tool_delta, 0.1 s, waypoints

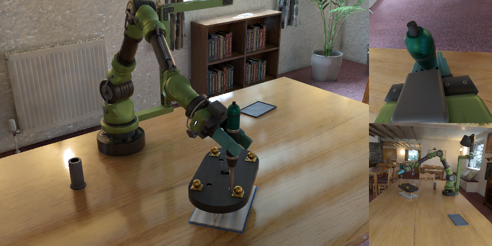R 122 473 900, 69 46 -57, -64 0 -77, 35. Camera 718, -1 42 91, 100 2 0

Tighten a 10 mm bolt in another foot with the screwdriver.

R497500501500500500465
